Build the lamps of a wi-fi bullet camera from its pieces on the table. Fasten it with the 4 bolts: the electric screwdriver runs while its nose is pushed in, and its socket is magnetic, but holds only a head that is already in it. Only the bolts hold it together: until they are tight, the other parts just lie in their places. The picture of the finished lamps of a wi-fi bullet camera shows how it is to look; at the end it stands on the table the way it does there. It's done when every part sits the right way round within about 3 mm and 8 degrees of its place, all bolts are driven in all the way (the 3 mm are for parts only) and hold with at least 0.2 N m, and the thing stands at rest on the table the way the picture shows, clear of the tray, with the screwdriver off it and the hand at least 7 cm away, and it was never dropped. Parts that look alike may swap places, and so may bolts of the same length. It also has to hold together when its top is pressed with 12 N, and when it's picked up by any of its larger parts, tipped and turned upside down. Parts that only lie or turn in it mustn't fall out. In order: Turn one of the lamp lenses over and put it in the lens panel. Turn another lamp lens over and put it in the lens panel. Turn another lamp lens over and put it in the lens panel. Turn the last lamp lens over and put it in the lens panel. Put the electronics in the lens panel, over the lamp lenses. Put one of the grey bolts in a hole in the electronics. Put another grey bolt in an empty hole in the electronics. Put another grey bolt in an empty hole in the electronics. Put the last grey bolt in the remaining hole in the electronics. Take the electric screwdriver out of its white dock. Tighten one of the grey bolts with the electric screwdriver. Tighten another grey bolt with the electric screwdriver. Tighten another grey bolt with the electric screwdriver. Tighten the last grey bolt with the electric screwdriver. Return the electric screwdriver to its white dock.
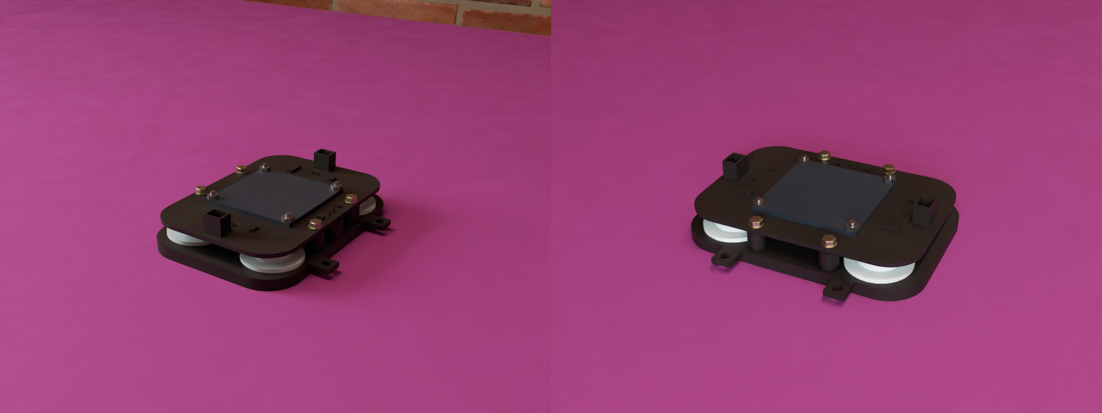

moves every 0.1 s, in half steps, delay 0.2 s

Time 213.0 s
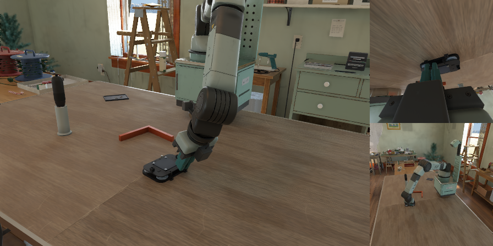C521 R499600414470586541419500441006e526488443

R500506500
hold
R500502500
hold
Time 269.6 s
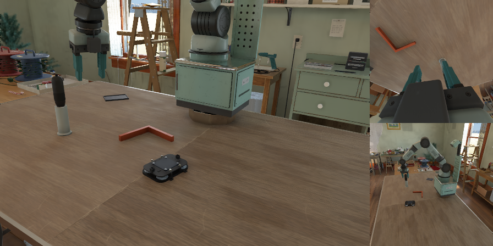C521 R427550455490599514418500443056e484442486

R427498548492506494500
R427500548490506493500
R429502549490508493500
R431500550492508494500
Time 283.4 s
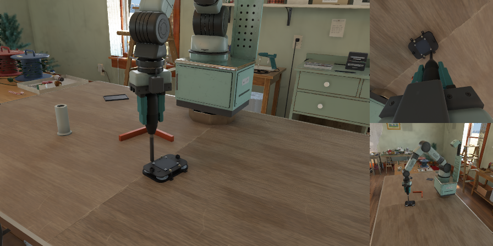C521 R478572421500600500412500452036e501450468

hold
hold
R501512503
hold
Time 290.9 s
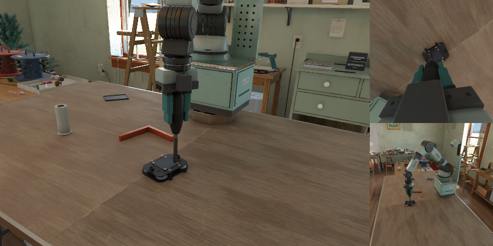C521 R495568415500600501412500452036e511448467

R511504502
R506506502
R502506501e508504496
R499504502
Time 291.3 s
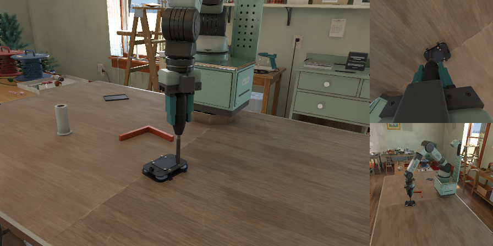C521 R497569416500600501412500452036e512448466

R500504500
R500504500
R500506500
R499508502
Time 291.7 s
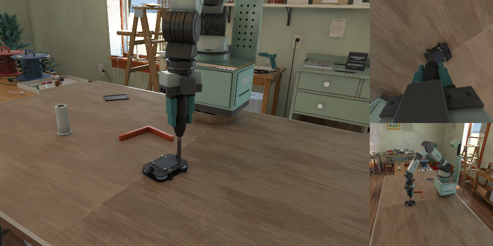C521 R497570416500600500412501452036e513449466

R499508502
R499508502
R501510503
R501510503
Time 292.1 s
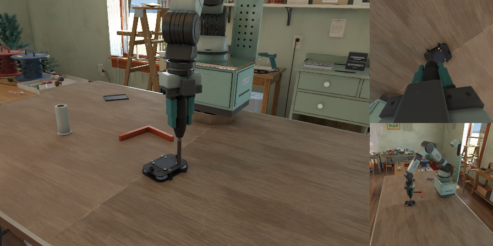C521 R497571416500600500412500452036e513449465

R501512503
R501514503
R499516504
R501518506
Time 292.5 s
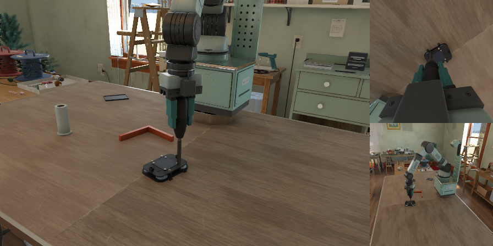C521 R497571416500600500412500452036e513450465

hold
hold
hold
hold
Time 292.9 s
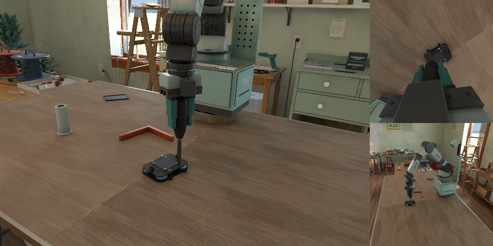C521 R497571416500600500412500452036e513449465

R499514504
R501508503
R501504503
hold
R501510503
R501514503
R501516503
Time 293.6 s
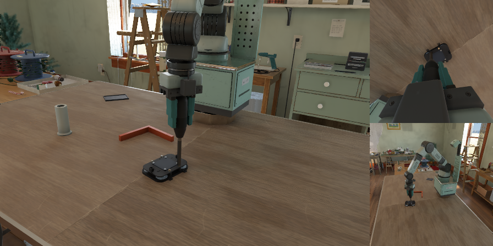C521 R497571416500600500412500452036e513449465

R501520506
R501524506
R503530507
R503534507
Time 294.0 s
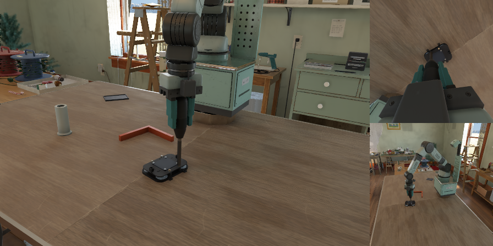C521 R497571416500600500412500452036e513449465

hold
hold
R500498500500500500500
hold
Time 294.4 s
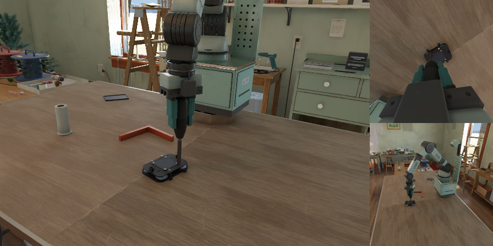C521 R497571416500600500412500452036e513449465

hold
hold
R500502500
R500504500
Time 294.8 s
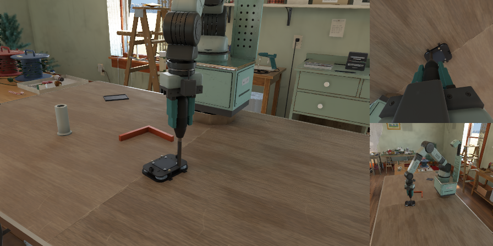C521 R498571416500600500412500452036e513449465

R499512502
R499518504
R499520504
R500524507
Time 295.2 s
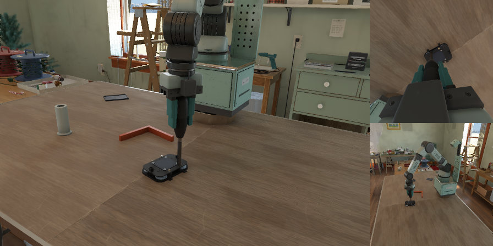C521 R497572416500600500412500452036e513450465

R502528508502500501500
R502532508
R502534508
R500498500500500500500
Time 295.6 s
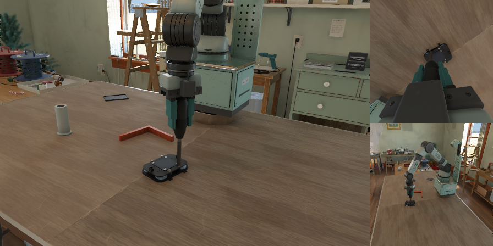C521 R498572416500600500412499452036e513449465

hold
hold
hold
hold
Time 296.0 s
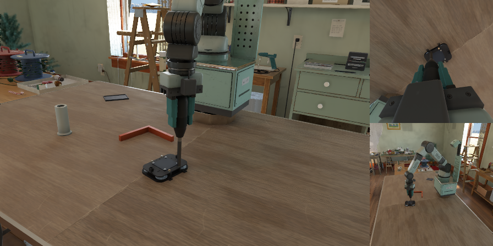C521 R498571416500600500412500452035e513449465

hold
R500504500
R500506500500500500500
hold
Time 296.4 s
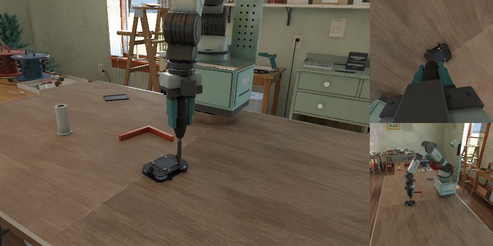C521 R497571416500600500412500452035e513449465

R502506501
R501506503502502501500
hold
hold
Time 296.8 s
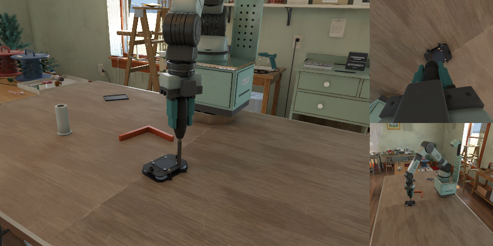C521 R498571416500600500413500451035e513450465

hold
hold
hold
hold
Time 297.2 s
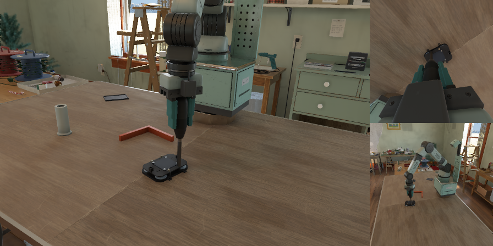C521 R498571416499600500412500452036e513450465

hold
hold
hold
hold
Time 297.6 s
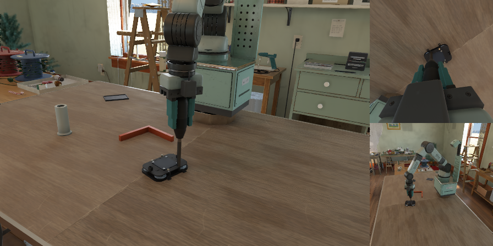C521 R497572416499600501412499452036e513450465

hold
hold
hold
hold
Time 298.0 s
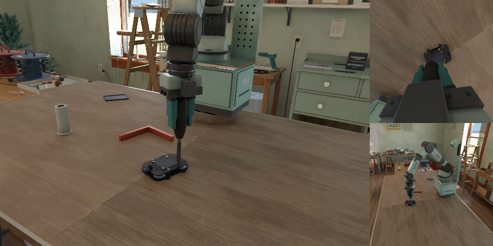C521 R497572416499600501412499452036e514450465

hold
hold
hold
hold
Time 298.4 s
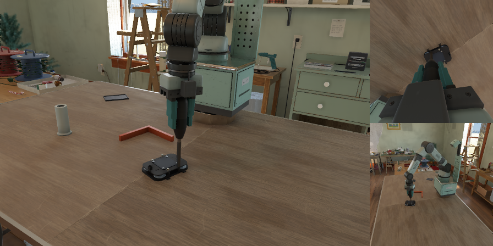C521 R497572416499600501412499452036e514450465

hold
hold
hold
hold
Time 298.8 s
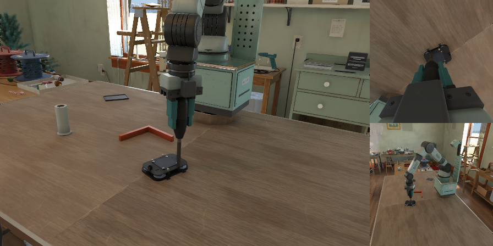C521 R497572416499600501412499452036e514450465

hold
hold
hold
hold
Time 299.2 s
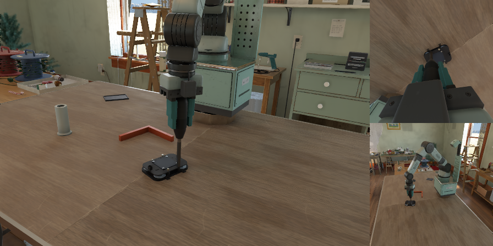C521 R497572416499600501412499452036e514450465

hold
hold
hold
hold
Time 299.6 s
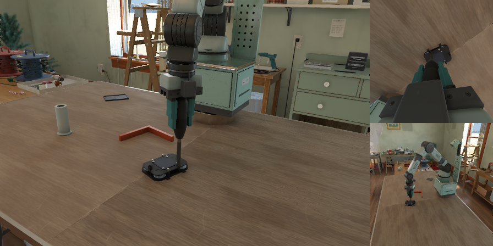C521 R497572416499600501412499452036e514450465

hold
hold
hold
hold
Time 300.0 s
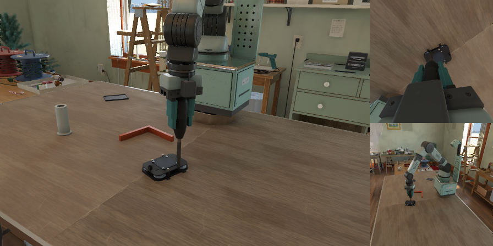C521 R497572416499600501412499452036e514450465

hold
hold
hold
hold
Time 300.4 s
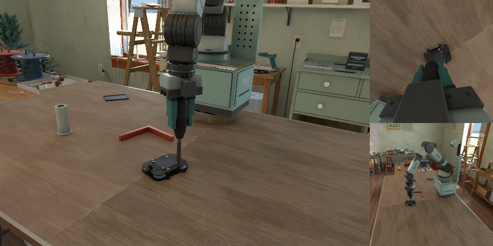C521 R497572416499600501412499452036e514450465

hold
hold
hold
hold
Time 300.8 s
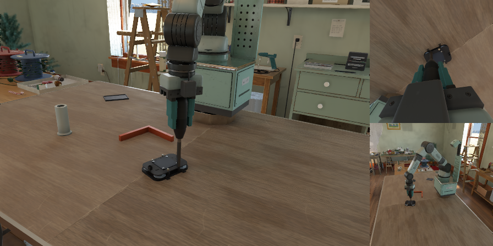C521 R497572416499600501412499452036e514450465

hold
hold
hold
hold
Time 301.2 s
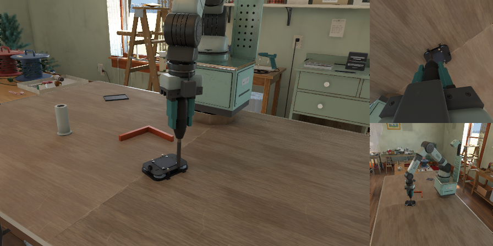C521 R497572416499600501412499452036e514450465

hold
hold
hold
hold
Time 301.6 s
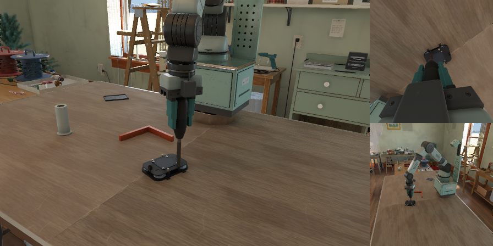C521 R497572416499600501412499452036e514450465

hold
hold
hold
hold
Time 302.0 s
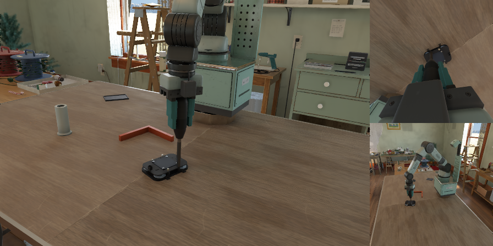C521 R497572416499600501412499452036e514450465

hold
hold
hold
hold
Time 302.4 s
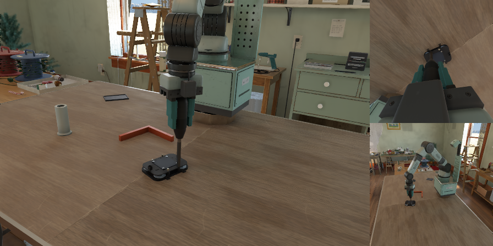C521 R497572416499600501412499452036e514450465

hold
hold
hold
hold
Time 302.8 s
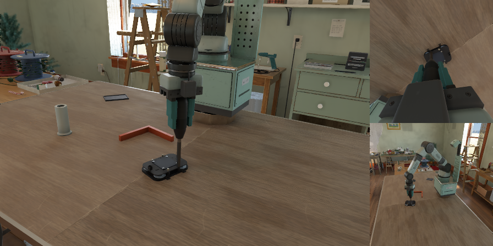C521 R497572416499600501412499452036e514450465

hold
hold
hold
hold
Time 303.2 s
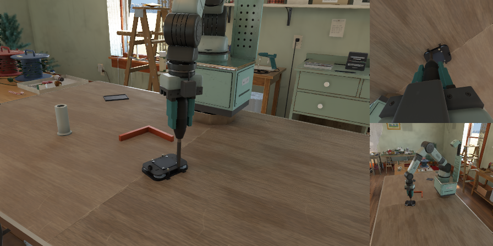C521 R497572416499600501412499452036e514450465

hold
hold
hold
hold
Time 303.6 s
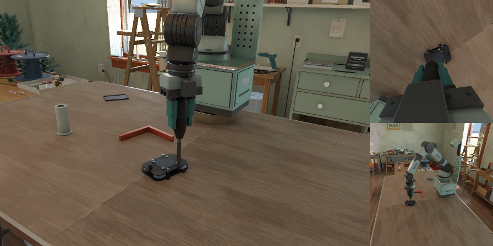C521 R497572416499600501412499452036e514450465

hold
hold
hold
hold
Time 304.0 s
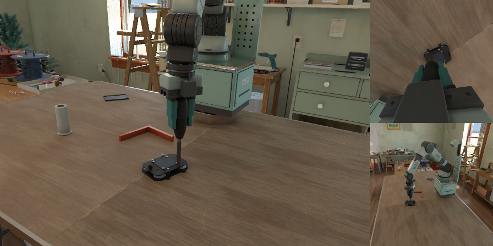C521 R497572416499600501412499452036e514450465

hold
hold
hold
hold
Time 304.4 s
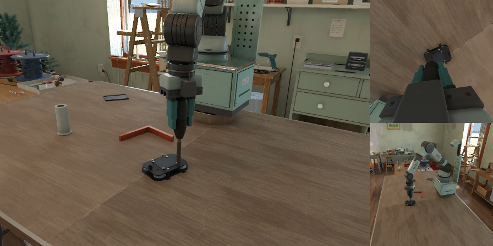C521 R497572416499600501412499452036e514450465

hold
hold
hold
hold
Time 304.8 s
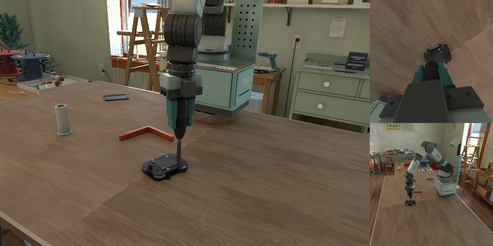C521 R497572416499600501412499452036e514450465

hold
hold
hold
hold
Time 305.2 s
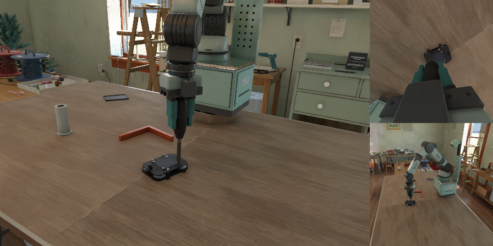C521 R497572416499600501412499452036e514450465

hold
hold
hold
hold
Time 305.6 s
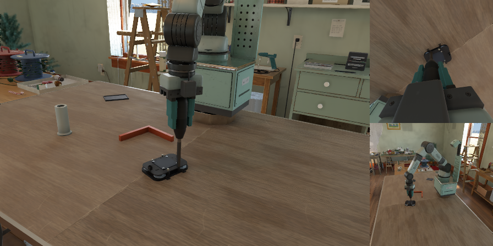C521 R497572416499600501412499452036e514450465

hold
hold
hold
hold
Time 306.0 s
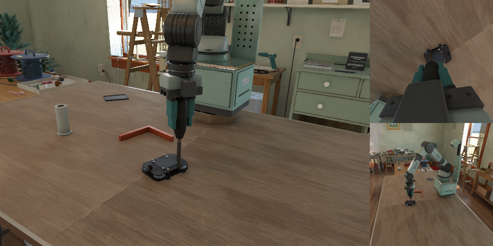C521 R497572416499600501412499452036e514450465

hold
hold
hold
hold
